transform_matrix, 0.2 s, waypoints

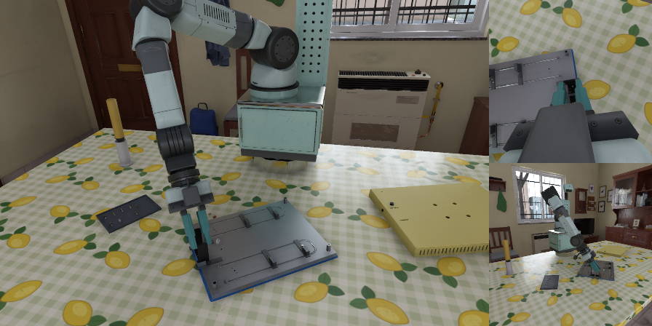R 521 -91 820, 46 37 -81, 61 -80 -2, 20. Camera 1001 154 1282, -85 -25 -46, -26 96 -4
matrix: 0.649 0.606 0.460 0.521 0.482 -0.796 0.367 -0.091 0.588 -0.016 -0.809 0.820; gripper: 0.020

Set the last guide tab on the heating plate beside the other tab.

matrix: 0.650 0.606 0.459 0.521 0.483 -0.796 0.366 -0.091 0.587 -0.016 -0.809 0.820; gripper: 0.000
